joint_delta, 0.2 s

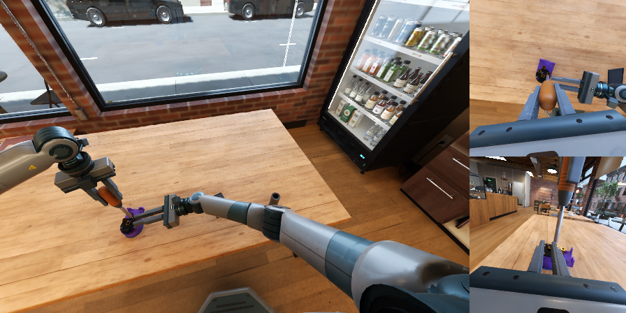R joints 38 -4 -76 57 135 -34 75, 483 347 85, -10 98 -15, 99 11 0, 17. L joints 57 65 -60 119 -102 96 -107, 498 378 237, 1 0 -100, 38 -93 0, 34. Torso joints 816. Base. Camera 135 -6 781, 68 -9 -73, -13 -99 0

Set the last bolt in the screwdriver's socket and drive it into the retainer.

R489489472538475589536500 L483509495493485481486490 B500500500
